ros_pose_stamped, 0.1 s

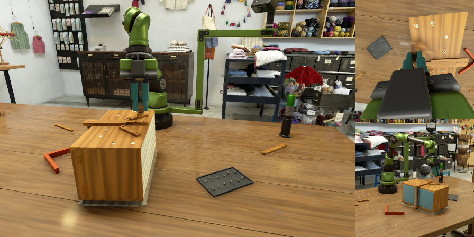R 495 113 240, 24 8 -97, 30 -95 -1, 15. Camera 1021 324 400, -93 -19 -33, -21 98 1
pose: {position: {x: 0.4948, y: 0.1126, z: 0.2402}, orientation: {x: -0.980, y: -0.150, z: -0.127, w: 0.024}}
gripper: {position: 0.0149}

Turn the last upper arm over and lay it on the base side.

pose: {position: {x: 0.5201, y: 0.0929, z: 0.2392}, orientation: {x: -0.959, y: -0.252, z: -0.127, w: 0.035}}
gripper: {position: 0.0000}
